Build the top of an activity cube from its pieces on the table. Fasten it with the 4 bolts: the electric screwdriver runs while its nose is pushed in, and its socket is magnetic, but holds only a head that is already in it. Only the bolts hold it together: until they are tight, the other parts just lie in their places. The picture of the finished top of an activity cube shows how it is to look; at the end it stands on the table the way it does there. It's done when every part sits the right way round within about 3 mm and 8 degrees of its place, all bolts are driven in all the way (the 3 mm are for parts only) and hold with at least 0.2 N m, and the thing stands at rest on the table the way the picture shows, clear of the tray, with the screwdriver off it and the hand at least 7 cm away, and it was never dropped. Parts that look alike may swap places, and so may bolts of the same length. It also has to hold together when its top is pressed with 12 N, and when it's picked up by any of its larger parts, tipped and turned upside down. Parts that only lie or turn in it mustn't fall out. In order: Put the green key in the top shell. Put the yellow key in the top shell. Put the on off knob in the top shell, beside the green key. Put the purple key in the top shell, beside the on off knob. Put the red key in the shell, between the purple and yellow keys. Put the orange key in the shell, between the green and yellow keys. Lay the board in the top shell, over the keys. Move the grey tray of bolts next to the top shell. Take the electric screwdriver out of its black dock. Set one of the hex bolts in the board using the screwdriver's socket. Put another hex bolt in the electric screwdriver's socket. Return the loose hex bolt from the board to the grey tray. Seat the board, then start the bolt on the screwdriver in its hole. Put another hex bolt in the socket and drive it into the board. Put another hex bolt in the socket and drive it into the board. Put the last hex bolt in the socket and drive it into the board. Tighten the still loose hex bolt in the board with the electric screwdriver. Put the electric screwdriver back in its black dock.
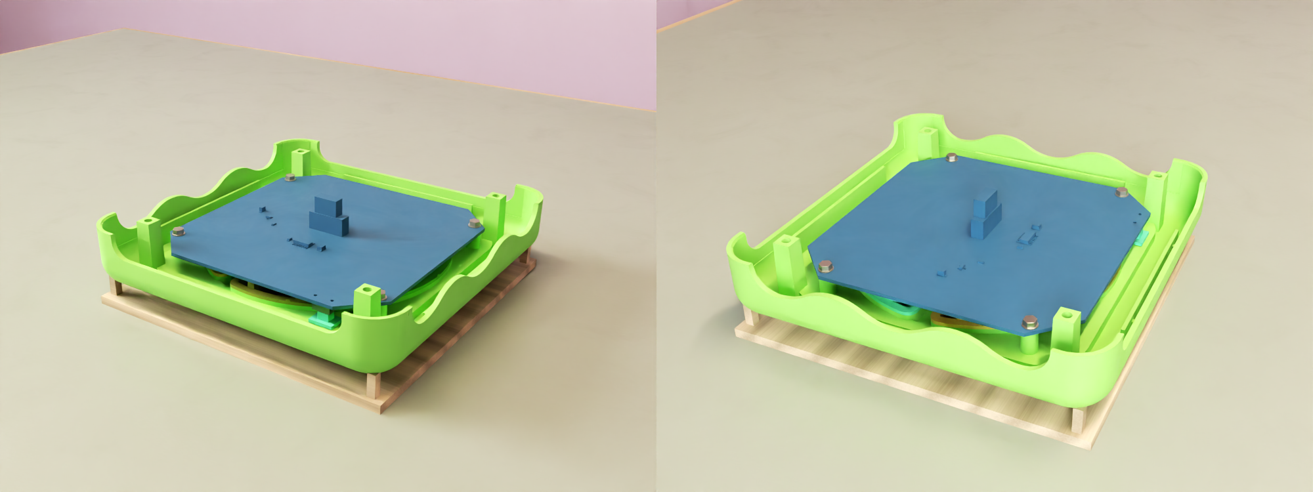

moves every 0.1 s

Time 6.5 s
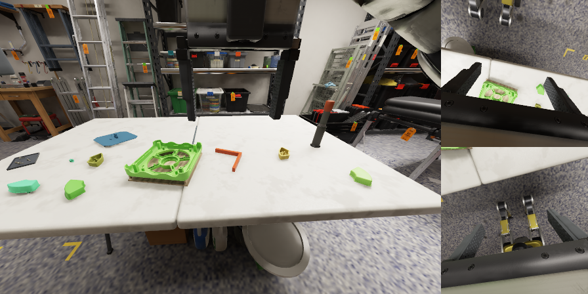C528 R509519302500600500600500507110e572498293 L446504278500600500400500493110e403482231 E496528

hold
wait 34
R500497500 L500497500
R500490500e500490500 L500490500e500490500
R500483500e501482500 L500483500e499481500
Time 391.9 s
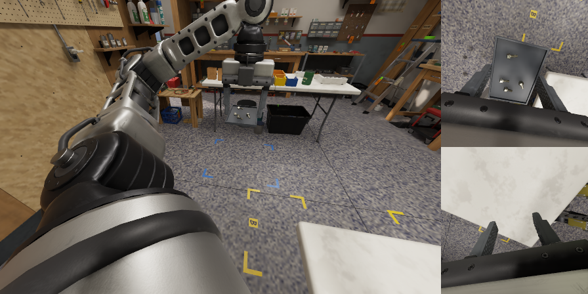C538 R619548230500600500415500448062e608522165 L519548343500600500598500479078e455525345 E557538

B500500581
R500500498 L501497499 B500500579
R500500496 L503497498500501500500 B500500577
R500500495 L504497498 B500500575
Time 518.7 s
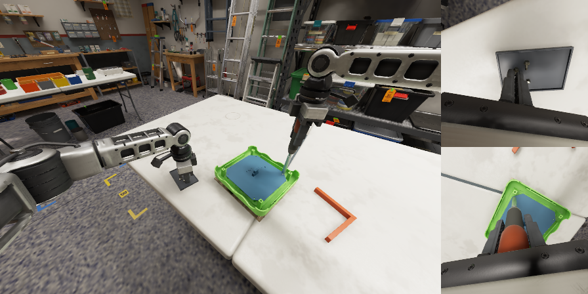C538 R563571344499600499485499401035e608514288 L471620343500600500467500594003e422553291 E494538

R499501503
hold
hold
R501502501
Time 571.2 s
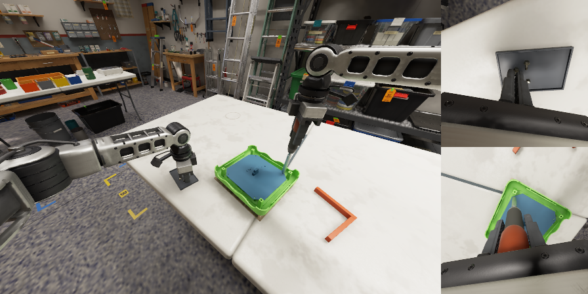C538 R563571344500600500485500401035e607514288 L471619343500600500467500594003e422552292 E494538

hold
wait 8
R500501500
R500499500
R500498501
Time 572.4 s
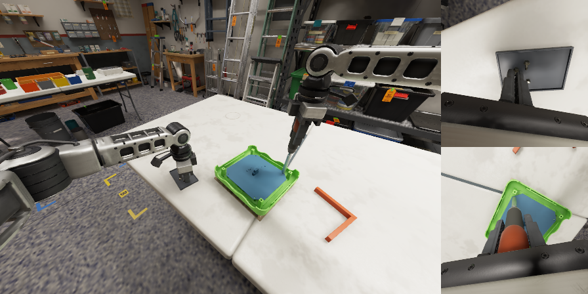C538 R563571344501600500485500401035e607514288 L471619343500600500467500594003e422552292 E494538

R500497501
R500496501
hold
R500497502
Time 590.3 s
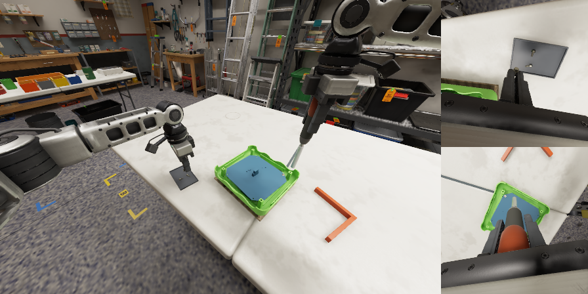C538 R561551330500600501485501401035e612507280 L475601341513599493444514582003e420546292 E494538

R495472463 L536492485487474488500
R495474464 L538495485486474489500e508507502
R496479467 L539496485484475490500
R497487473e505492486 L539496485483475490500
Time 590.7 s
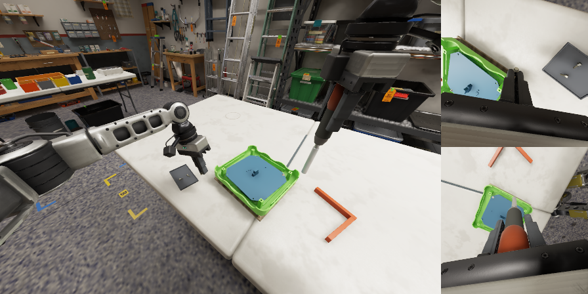C538 R559540315500600501485501401035e615505274 L491599335535592481422539549003e424550292 E494538

R499501485e503493489 L539496485481476491500
R499511495 L538495485479477491500
R500509499 L539494486478477492500
L538494485478479493500
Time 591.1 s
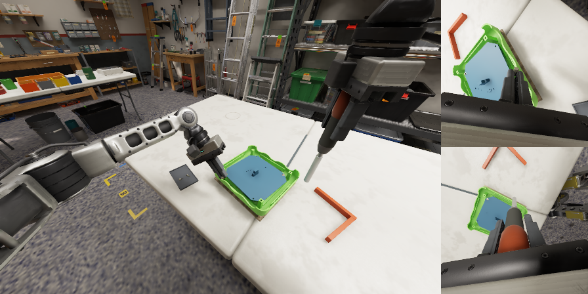C538 R559542311501600500485500401035e617504271 L509597328555578471419558504003e429556292 E494538

L538494486477480493500
L538495486476480493500e512514498
L538494486475481494500
L537494486474483495500
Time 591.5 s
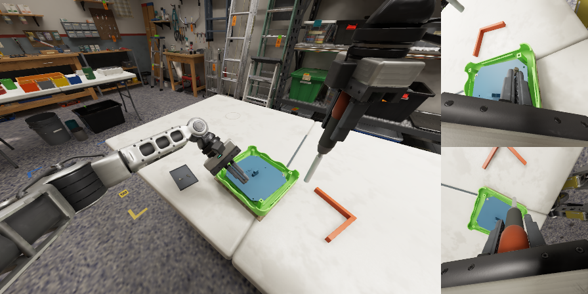C538 R559543311500600500485500401035e617504271 L526594322572560464430559459003e435562292 E494538

L537494486472486495500
L537493486471487496500
L537493486471488496500
L536493486471490496500
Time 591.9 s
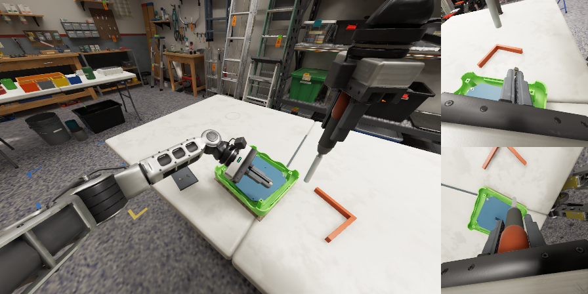C538 R559543311500600500485500401035e617504271 L542591316583538459445536425003e444570290 E494538

L535493488471490496500e520514494
L532494489473491496500
L525496491479493497500
L517496494486495498500
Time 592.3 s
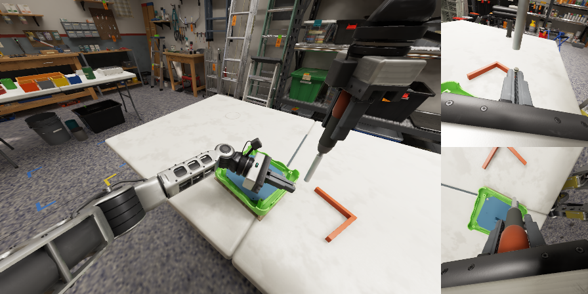C538 R559542311500600500485500401035e617504271 L556588311590516459457505410003e452575287 E494538

L508498497493497499500
hold
L500500500
hold
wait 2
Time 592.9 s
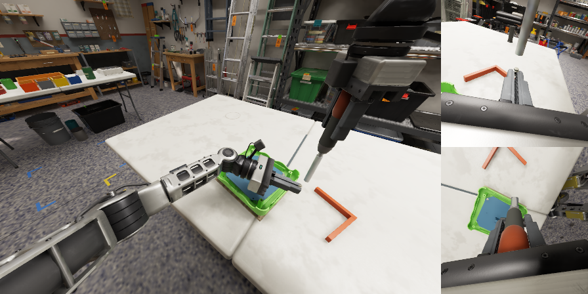C538 R559542311500600500485500401035e617504271 L558588310591513460460500408003e453576286 E494538

hold
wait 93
R498502501
R495508501
R494511501
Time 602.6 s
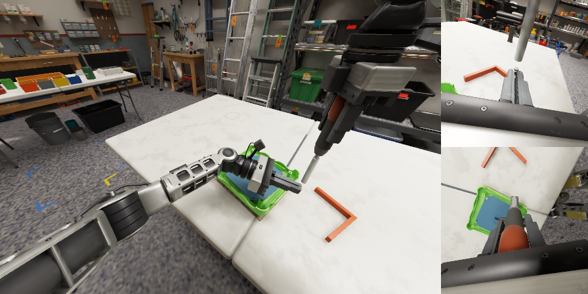C538 R558545311500600500485500401035e616504272 L558588310591513460460500408003e453576286 E494538

R496510500
R498507499
R500505500
R501504500
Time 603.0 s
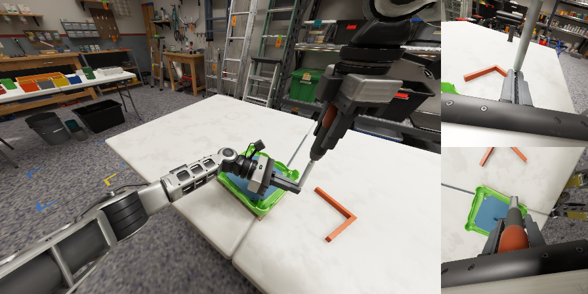C538 R557548311500600500485500401035e616505272 L558588311591514460460500408003e453576286 E494538

R500504500
R500505500
R500506500
R500506500
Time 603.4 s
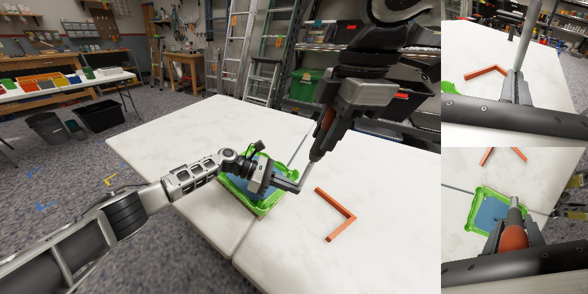C538 R557549311501600500485500401035e616506272 L558589311591514460460500408003e453576286 E494538

hold
R500502500
R500501500 L501497499499500499508
R500501500
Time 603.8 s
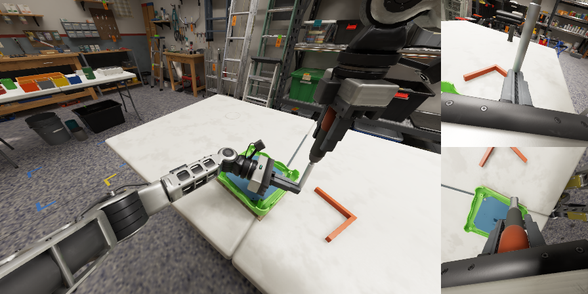C538 R557549311501600500485500401035e616506273 L558588310591514460460500408003e453576286 E494538

R499501500 L500498500500500499500
hold
hold
hold
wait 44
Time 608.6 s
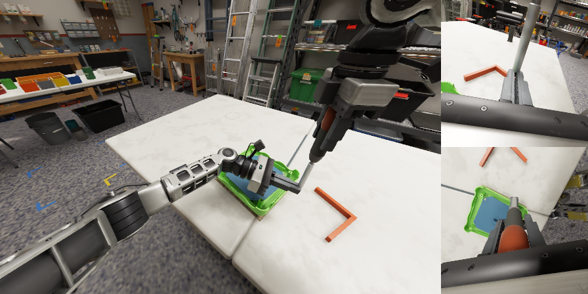C538 R557549311501600500485500401035e616506273 L558588311591513460460500408003e453576286 E494538

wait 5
R500500500
R500498500
hold
L500500500500500500515
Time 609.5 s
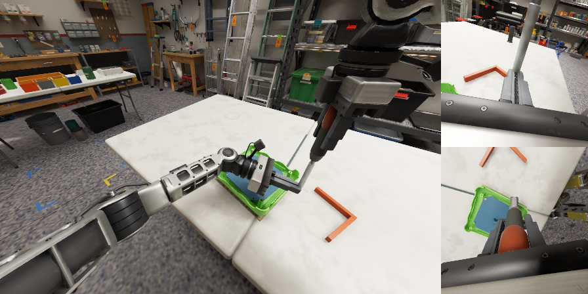C538 R557548311501600500485500401035e616506273 L558588311591513460460500408008e453576286 E494538

L500500500500500500508
L500501500500500500497
L500502500500500500497
R500496500 L497501501500500500497
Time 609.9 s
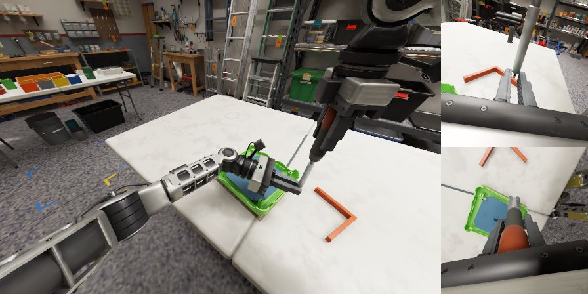C538 R557549311500600500485500401035e617506272 L559587310591513460460500409012e454576286 E494538

R501486501e498492498 L488499505
R507479506 L477499510500499502500
R520483517 L470498514500499505500
R529492525 L466500517500498511500
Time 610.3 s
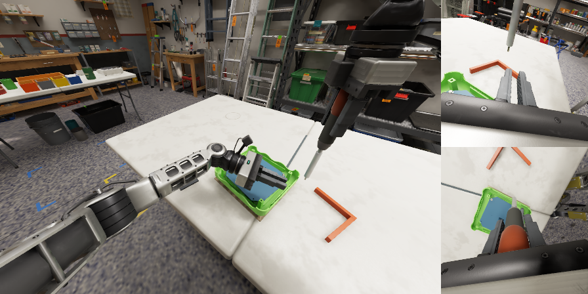C538 R563543316500600500485500401035e617505272 L548587315590518461461498408011e447575287 E494538

R527497523 L463503521500496520500
R518498516 L459504523500494527504e469461516
R509498507 L457504523500494530500
L457504523500493530500
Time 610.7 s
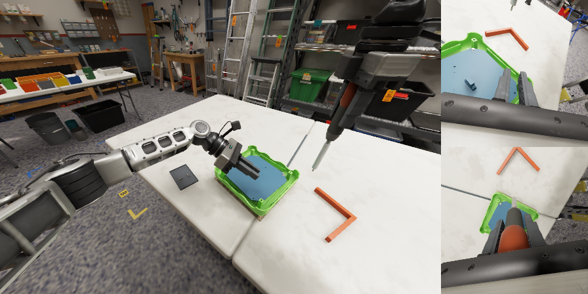C538 R570542322500600500485500401035e617507272 L530589325579553469473484405015e435560293 E494538

R500499500 L457503523501492530500
L456503524502491530500
L456503524503490529500
L456502525504489529505
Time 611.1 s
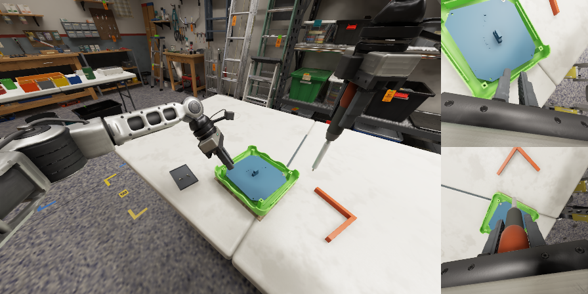C538 R570542322500600500485500401035e617507272 L511590336552583481496480402015e431544295 E494538

L455501525505489529500e503465502
L456501524506488528500
L457500523507488526497
L460500521506489524500
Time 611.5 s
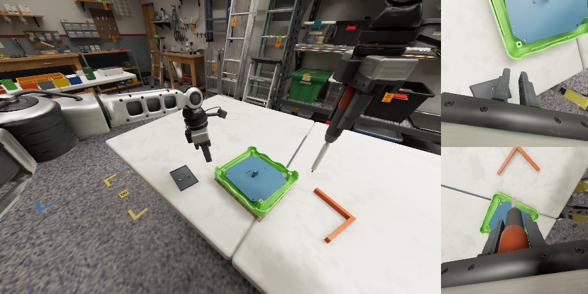C538 R570543322500600500485500401035e618507272 L491591346516599495520492402017e433532296 E494538

R500499500 L469499516505491519500
L480499510503495513500
L490499505501498506500
hold
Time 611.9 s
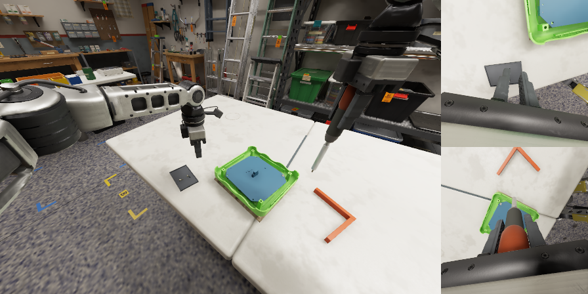C538 R570543322500600500485500401035e618507272 L484591350500600499528499404017e436528297 E494538

hold
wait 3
B500500498
R502499498500501500500 L503500500 B500500491
R508499495500502500500 L510500501500502500500 B500500478
